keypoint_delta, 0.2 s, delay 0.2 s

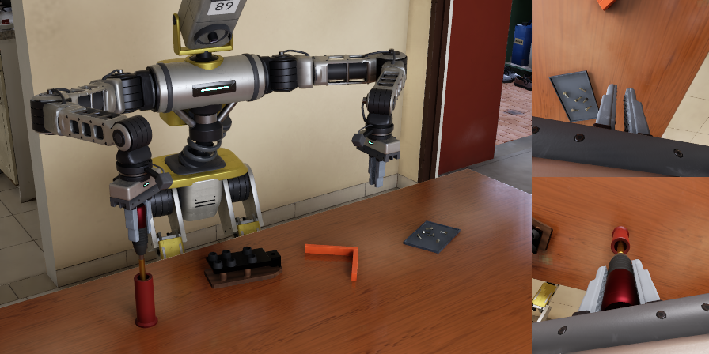R -257 700 1394, 0 100 0, -45 0 -89, 32. L 274 759 1788, 0 100 0, -55 0 84, 11. Base. Camera 916, 0 39 92, 100 0 0

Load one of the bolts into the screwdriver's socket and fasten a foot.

R506445507496501490504501509 L554526506491501487512500510 B500500500
